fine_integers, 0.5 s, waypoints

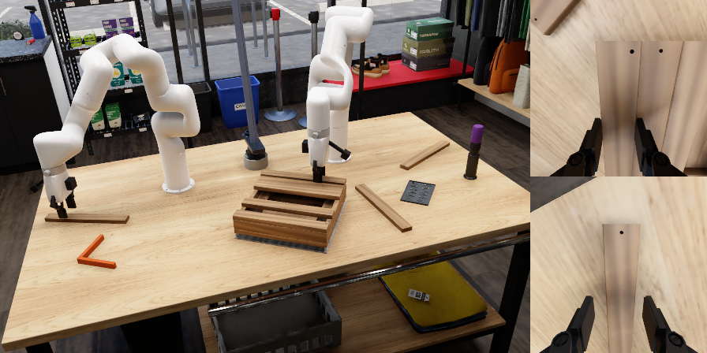R 160 -730 53, 0 0 -100, -92 39 0, 55. L 357 145 117, 0 1 -100, 82 -57 0, 37. Camera 1753 -376 946, -85 20 -49, 26 96 -6
15979,-73037,5251,-17385,26142,-44,5536,35721,14451,11748,-27743,-14616,-36,3705

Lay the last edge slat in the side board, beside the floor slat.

15996,-73033,5314,-17374,26144,-48,5534,35758,14417,11706,-27678,-14754,24,5205
